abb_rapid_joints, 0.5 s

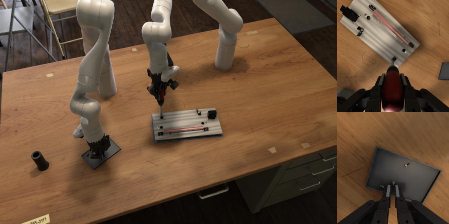R joints 4 39 25 116 -30 32 -91, 449 -427 36, 0 0 -100, -72 70 0, 8. L joints 95 46 64 85 -41 74 -58, 318 -119 180, 3 1 -100, 50 -86 0, 32. Camera 1155 -357 1109, -60 20 -77, 31 95 0
T_ROB_R: MoveAbsJ [3.6,38.6,25.4,115.7,-30.4,32.1,-91.2], vmax, fine, tool0;
T_ROB_R: g_MoveTo 8.2;
T_ROB_L: MoveAbsJ [94.6,46.3,63.5,84.5,-40.8,74.2,-58.0], vmax, fine, tool0;
T_ROB_L: g_MoveTo 32.0;

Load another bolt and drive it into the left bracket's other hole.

T_ROB_R: MoveAbsJ [2.9,39.7,24.5,116.1,-31.4,30.6,-90.6], vmax, fine, tool0;
T_ROB_R: g_MoveTo 8.8;
T_ROB_L: MoveAbsJ [94.6,45.1,64.0,82.7,-39.5,76.6,-58.9], vmax, fine, tool0;
T_ROB_L: g_MoveTo 0.0;
